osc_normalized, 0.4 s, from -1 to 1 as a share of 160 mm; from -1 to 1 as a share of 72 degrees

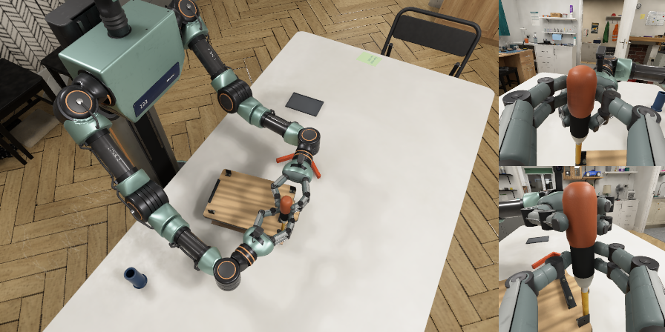R 664 -139 209, 19 98 -6, 98 -19 2, 22, tips 0 -19 145, 12 21 146, -12 21 147. L 665 -128 254, 16 -99 -1, -99 -16 0, 27, tips 0 21 145, 12 -22 146, -12 -22 146. Base. Camera 829 -524 1088, -32 46 -83, 86 51 -5

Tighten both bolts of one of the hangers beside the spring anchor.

[0.000, 0.000, 0.000, 0.000, 0.000, 0.000, 0.88, 0.000, 0.000, 0.000, 0.000, 0.000, 0.000, 0.000, 0.000, 0.000, 0.000, 0.000, 0.000, 0.000, 0.000, 0.000, 0.50, 0.000, 0.224, 0.105, 0.000, -0.185, 0.067, 0.000, -0.182, 0.063, 0.000, 0.000, 0.000]
